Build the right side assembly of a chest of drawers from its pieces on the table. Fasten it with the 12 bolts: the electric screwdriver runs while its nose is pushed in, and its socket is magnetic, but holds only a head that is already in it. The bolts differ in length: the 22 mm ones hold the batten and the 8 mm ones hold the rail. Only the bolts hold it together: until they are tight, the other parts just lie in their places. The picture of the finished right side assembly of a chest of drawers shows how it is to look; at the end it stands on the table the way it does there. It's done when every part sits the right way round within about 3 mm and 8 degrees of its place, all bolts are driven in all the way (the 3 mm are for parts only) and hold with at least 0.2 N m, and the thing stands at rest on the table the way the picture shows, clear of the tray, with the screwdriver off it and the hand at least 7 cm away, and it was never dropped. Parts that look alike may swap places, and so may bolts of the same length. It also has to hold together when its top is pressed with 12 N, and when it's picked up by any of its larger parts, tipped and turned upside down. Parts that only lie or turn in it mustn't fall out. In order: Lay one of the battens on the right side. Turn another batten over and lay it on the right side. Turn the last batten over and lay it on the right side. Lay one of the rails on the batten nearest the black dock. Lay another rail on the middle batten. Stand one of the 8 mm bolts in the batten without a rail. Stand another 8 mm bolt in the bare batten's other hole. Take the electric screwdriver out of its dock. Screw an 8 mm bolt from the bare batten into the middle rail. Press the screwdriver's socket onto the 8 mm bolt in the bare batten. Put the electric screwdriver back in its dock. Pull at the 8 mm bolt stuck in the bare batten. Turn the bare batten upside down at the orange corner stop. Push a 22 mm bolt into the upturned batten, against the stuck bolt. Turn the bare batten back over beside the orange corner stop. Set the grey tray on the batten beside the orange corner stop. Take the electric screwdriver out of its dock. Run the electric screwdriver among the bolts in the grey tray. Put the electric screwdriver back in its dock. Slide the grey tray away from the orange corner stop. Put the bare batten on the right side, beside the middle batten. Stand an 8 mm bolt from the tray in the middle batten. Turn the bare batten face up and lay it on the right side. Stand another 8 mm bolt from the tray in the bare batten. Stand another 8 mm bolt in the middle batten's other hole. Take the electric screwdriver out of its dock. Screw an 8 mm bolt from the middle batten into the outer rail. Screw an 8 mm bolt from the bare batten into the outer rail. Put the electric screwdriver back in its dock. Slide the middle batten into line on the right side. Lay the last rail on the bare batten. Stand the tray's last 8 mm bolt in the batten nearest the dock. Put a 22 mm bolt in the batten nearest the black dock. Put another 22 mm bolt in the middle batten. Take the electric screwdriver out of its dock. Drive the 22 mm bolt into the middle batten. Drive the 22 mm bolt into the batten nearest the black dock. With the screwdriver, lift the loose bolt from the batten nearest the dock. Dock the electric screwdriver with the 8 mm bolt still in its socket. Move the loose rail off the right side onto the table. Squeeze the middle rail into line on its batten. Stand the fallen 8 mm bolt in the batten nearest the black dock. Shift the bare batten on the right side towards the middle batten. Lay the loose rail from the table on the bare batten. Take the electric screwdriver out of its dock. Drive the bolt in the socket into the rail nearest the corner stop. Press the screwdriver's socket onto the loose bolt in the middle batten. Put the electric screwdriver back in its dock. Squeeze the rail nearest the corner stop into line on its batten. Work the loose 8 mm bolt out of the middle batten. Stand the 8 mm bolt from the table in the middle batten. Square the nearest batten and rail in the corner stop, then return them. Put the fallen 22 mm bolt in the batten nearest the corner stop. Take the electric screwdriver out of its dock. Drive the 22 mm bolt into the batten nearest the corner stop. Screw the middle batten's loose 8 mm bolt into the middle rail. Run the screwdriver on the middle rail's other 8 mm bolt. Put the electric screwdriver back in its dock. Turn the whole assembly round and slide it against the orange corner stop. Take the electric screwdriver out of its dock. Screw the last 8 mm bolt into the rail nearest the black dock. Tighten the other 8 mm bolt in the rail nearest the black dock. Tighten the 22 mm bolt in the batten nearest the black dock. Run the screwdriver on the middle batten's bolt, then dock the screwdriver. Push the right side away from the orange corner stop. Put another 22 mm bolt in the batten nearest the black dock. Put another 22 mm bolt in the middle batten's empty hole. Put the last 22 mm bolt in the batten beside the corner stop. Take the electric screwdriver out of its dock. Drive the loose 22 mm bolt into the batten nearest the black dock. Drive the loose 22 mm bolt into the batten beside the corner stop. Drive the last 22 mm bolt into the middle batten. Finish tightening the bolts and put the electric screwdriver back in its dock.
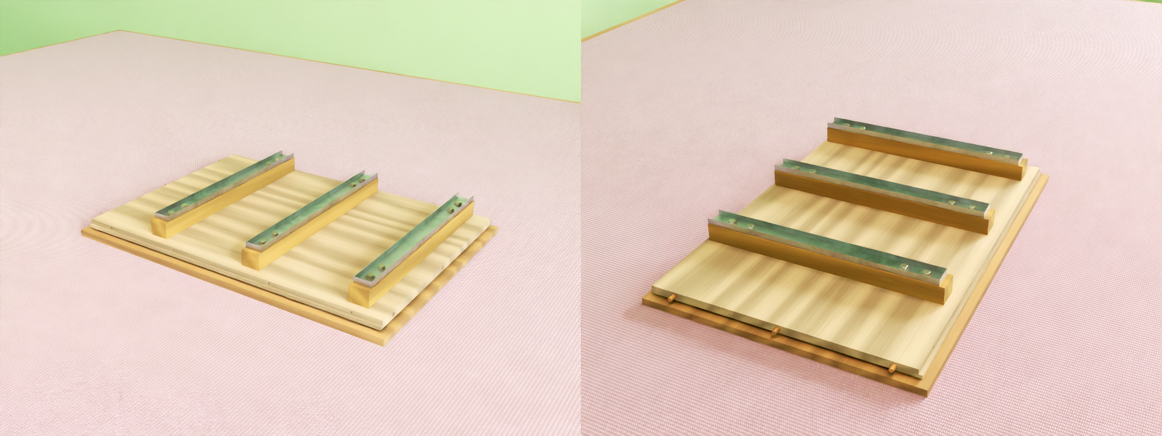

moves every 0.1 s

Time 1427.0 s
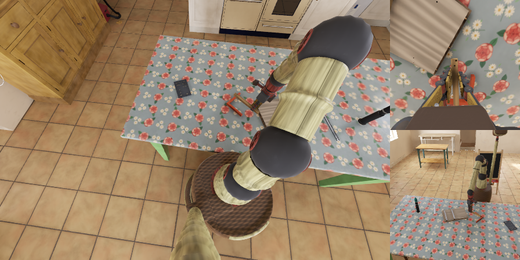C566 R593704379494600505434500425016e568553317

R487492506499481498500
R486494507498478497500
R485495507498476497500
R485495507499476498500
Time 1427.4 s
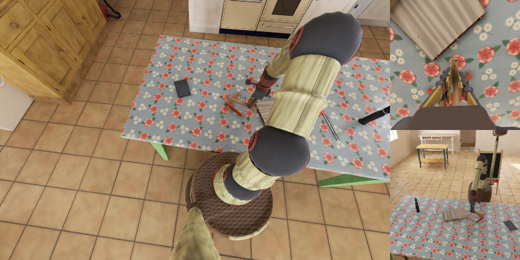C566 R588702382497600501458500409016e564552319

R484495507500476498500
R484496506500476497500
R485496505500475497500
R485496505500475497500
